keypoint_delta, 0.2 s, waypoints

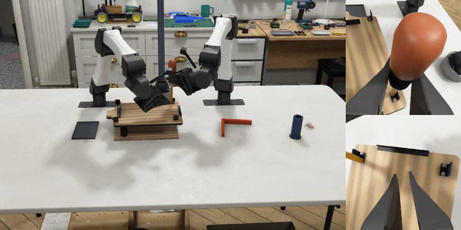R -19 690 1525, 55 77 33, 41 10 -91, 16. L -9 627 1633, -83 45 33, 36 0 93, 29. Camera 835, 0 44 90, 100 0 0

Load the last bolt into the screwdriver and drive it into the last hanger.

R500500500500500500500500500 L500500500496500490504500509
